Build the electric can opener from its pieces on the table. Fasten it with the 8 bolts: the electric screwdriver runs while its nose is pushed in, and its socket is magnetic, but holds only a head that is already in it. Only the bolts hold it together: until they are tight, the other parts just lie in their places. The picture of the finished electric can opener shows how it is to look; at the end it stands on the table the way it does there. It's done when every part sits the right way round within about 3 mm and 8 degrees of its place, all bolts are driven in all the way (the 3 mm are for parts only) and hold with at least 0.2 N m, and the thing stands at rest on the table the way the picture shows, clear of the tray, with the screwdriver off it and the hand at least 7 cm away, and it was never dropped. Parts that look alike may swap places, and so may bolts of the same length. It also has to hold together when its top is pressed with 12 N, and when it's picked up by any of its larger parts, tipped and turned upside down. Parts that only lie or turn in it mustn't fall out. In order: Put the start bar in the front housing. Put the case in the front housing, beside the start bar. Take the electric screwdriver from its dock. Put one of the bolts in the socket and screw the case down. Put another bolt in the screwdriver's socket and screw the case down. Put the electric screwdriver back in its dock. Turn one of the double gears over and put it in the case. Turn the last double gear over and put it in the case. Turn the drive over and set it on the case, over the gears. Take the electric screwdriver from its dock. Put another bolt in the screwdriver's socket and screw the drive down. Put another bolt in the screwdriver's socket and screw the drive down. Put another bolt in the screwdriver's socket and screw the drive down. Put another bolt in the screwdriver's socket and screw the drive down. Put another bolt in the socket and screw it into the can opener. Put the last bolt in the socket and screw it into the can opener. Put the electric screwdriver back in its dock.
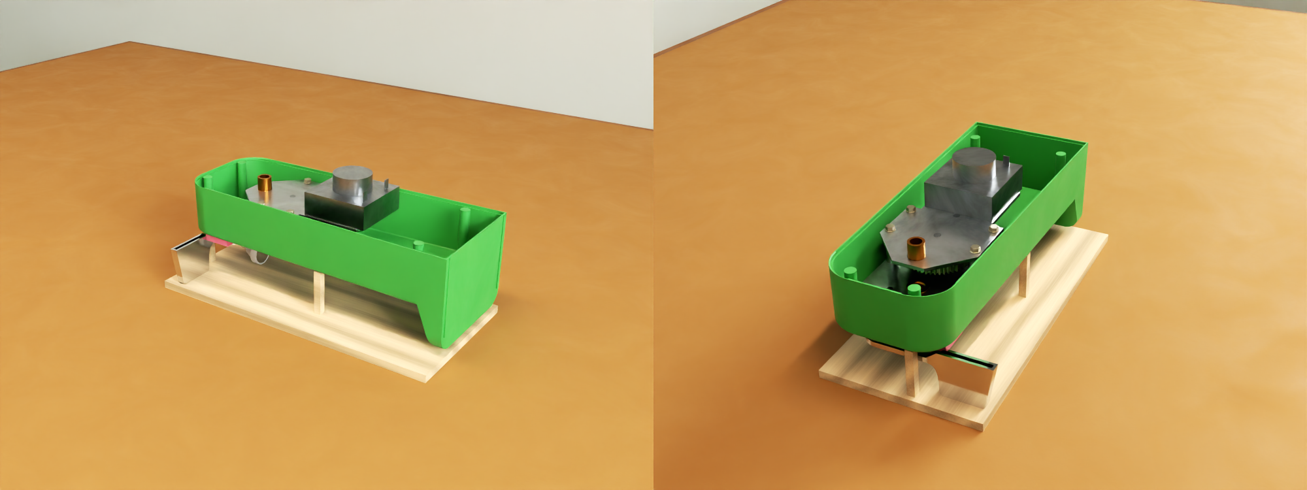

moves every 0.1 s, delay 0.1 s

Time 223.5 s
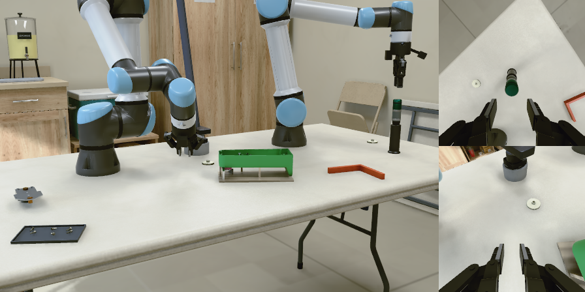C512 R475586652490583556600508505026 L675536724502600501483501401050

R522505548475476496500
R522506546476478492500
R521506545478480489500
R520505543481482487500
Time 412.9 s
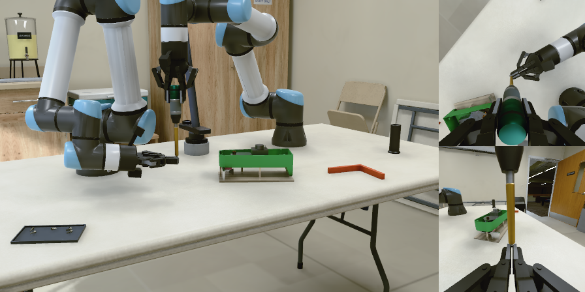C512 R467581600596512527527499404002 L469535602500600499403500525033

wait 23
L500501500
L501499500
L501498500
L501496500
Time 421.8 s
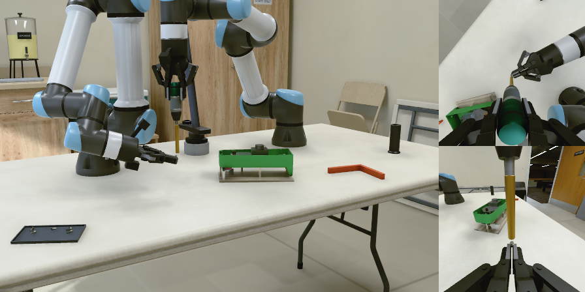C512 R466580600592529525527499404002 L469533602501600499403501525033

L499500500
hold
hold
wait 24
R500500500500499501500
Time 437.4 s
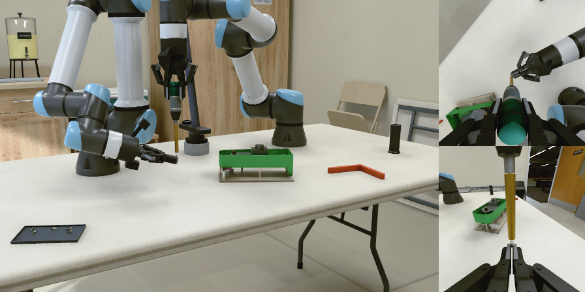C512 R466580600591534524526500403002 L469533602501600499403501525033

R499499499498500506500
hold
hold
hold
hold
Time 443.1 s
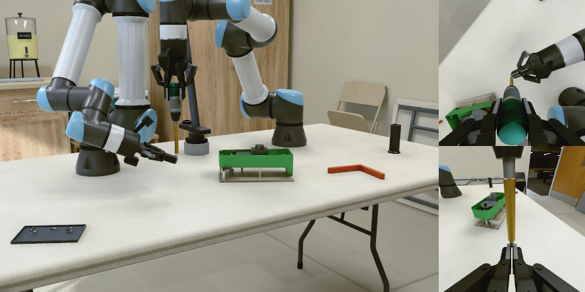C512 R465580600589539524526499403002 L469533602501600499403501525033

L500503500
L500502500
L500503500
L500505500
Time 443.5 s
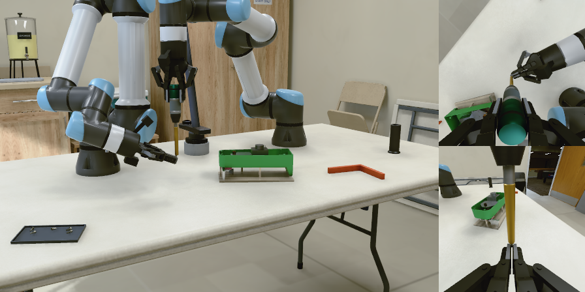C512 R465580600589539524526499403002 L469535602501600499403501525033

L500507500
L500506500
L500502500
L500500500
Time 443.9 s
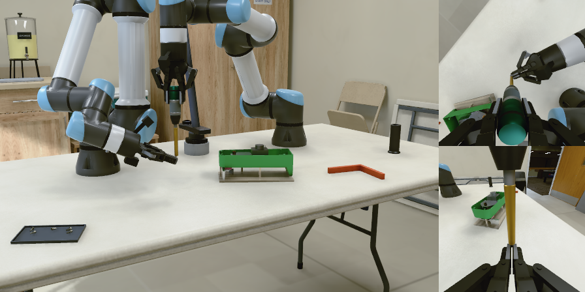C512 R466580600589539524526499403002 L469536602500600499403501525033

L500499500
hold
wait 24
R500500500500500500514
R500500500500500500504
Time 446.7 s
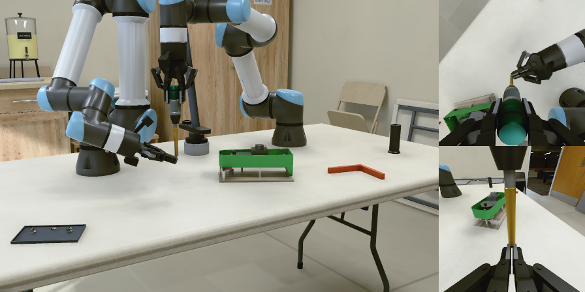C512 R466580600589539524526499403002 L469535602500600499403501525033

hold
L500499500
hold
hold
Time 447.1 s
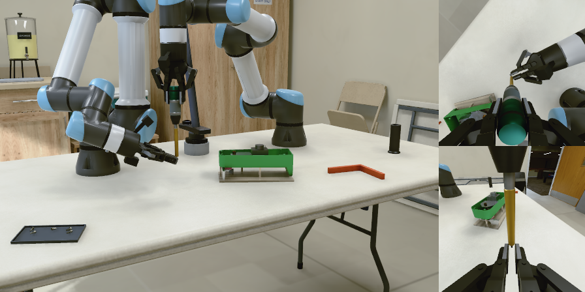C512 R466580600589539524526499403010 L469536602501600499403501525033

L500498500
L500496500
L500494500
L500493500
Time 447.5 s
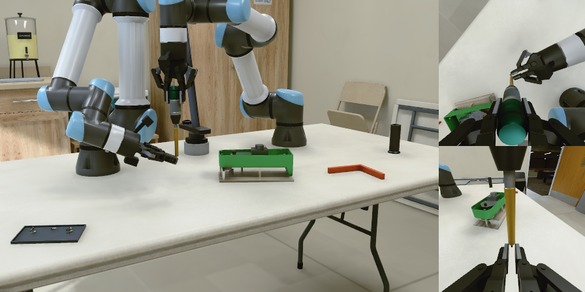C512 R466580600589539524526499403010 L469535602501600499403501525033

L500492500
L500492500
L500492500
hold
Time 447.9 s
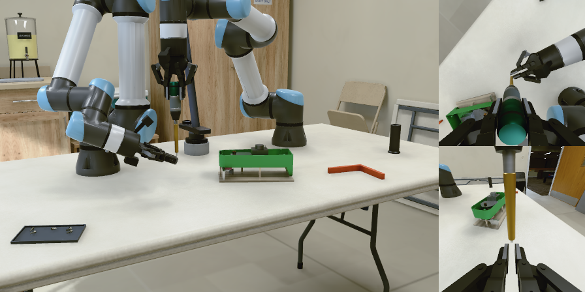C512 R466580600589539524526499403010 L469532602501600499403501525033

hold
hold
hold
hold
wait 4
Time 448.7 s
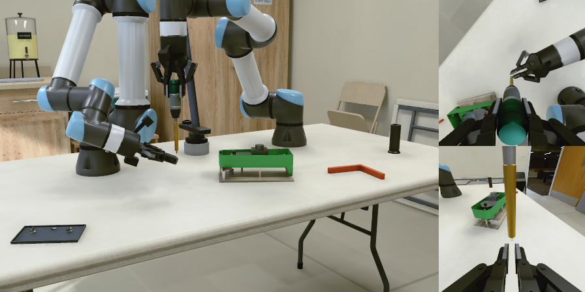C512 R466580600589539524526499403010 L469531602501600499403501525033

hold
hold
hold
hold
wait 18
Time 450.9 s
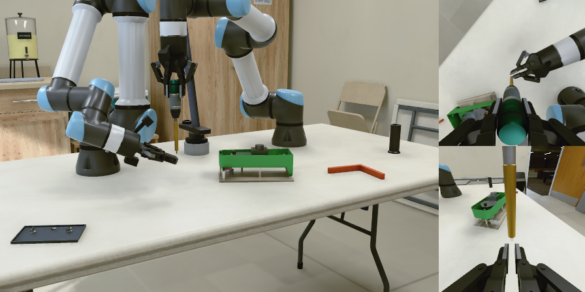C512 R466580600589539524526499403010 L469531602501600499403501525033

hold
hold
hold
hold
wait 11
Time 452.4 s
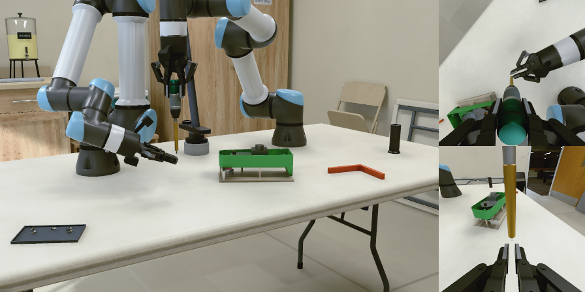C512 R466580600589539524526499403010 L469531602501600499403501525033

hold
hold
hold
hold
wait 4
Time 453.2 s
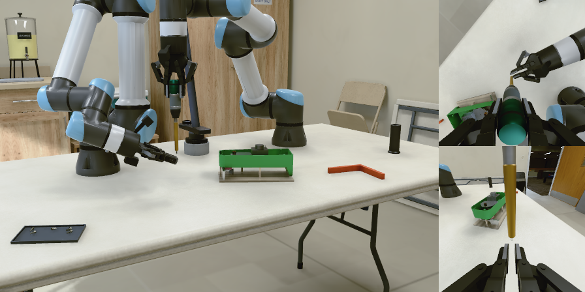C512 R466580600589539524526499403010 L469531602501600499403501525033

hold
hold
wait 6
R497499499 L502499502
R488495496 L508499508
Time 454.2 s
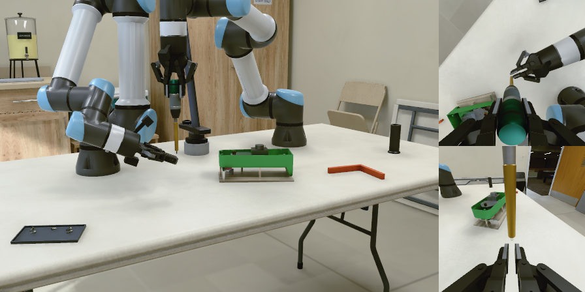C512 R465580600589539524526499403010 L469531602501600499403501525033

R479494490499499502500 L516499516
R471498480498496506500 L526498525500500500500
R466503472496493509500 L532499531
R465507465495492512500 L535499534
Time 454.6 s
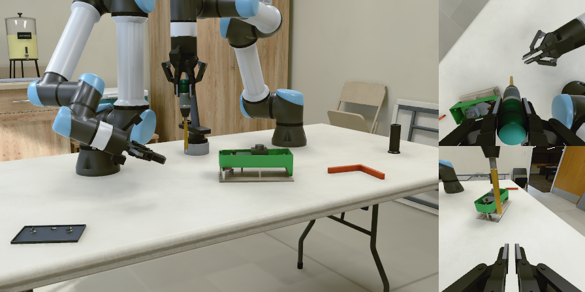C512 R453579592585546526531498405010 L479531612500600499403501525033

R466509462494492514500 L536500535
R465510460494493515500 L536500535
R464510461494494516497 L536500534
R463510460493494516504 L538499534501500500500
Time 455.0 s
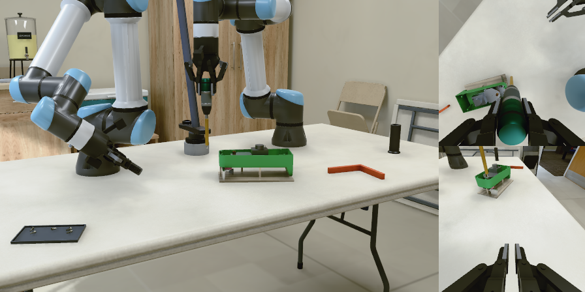C512 R438583575570565530541498409010 L495532627500600499403500525033

R463509459492495517500 L539499534
R465509458492496517500 L537501534
R466509458493497517500 L534502533
R465510458493497518500 L531504531
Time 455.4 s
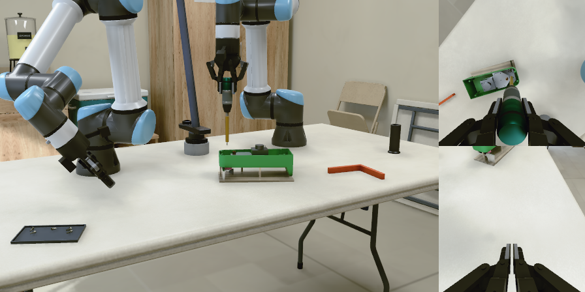C512 R423586557551582526547499412004 L511533642500600499403500525033

R464510458492498518500 L524507526
R464509460491499517500 L514512513
R464508461491500517500 L505513503
R464508460491500518500 L501508500
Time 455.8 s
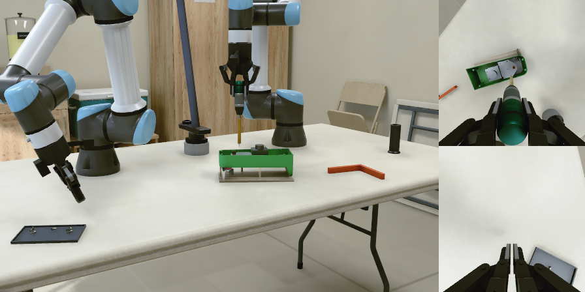C512 R407590540528594517549501413004 L518538649500600500403500525033

R466508460491501517500
R468508462491502516500
R472507467491502515500
R478506475493501511500
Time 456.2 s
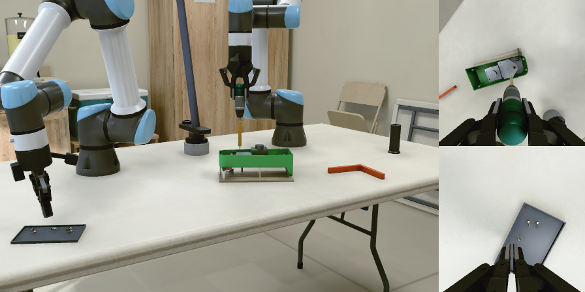C512 R394593524507600505547501412004 L518539649500600500403500525033

R486505484495501508500
R493503492
hold
hold
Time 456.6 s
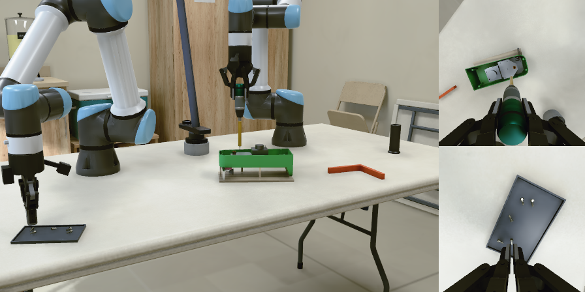C512 R390594519500600501547501412004 L518539649500600500403500525033

hold
hold
hold
hold
hold
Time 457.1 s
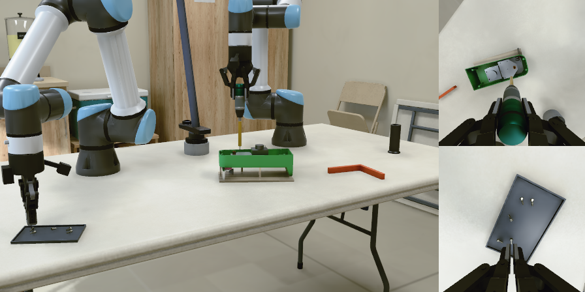C512 R390594519500600500547500412004 L518539649500600500403500525033

hold
hold
hold
hold
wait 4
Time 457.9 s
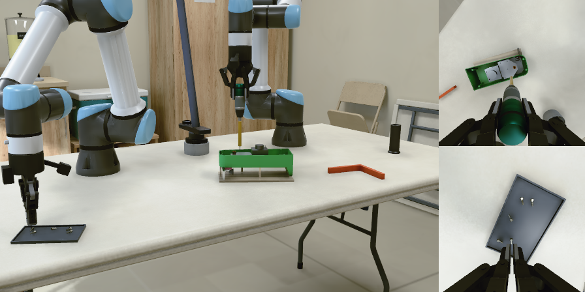C512 R390594519500600500547500412004 L518539649500600500403500525033

hold
hold
hold
hold
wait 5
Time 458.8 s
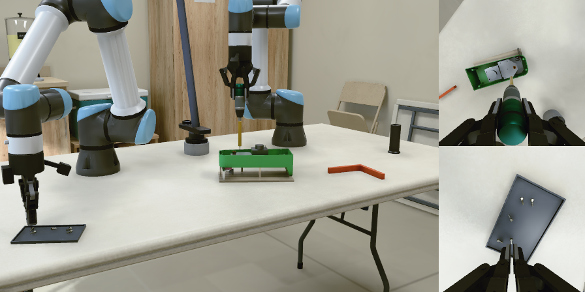C512 R390594519500600500547500412004 L518539649500600500403500525033

hold
hold
hold
hold
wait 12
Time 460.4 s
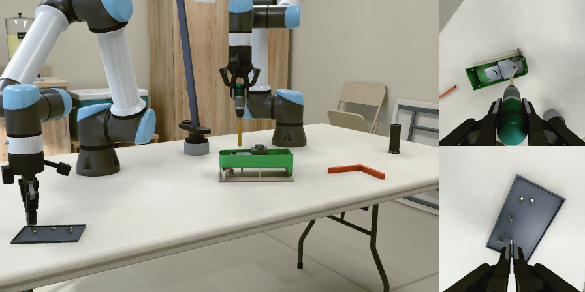C512 R390594519500600500547500412004 L518539649500600500403500525033

hold
hold
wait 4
R499501500500499500506 L500500500
R495503498500497500500 L500502500
